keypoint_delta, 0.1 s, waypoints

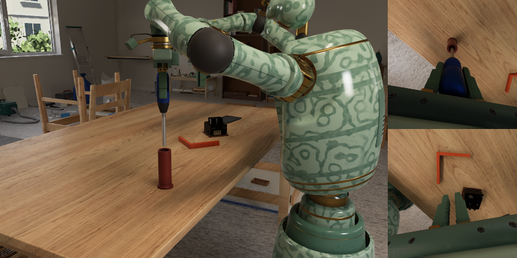R 29 178 1432, 0 100 0, -64 0 77, 11. L -86 148 979, -1 100 0, -7 0 100, 34. Base. Camera 427, 0 25 97, 100 0 0

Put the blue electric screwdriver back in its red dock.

R501501500498500499498500499 L499525499505500468499500536 B500500500
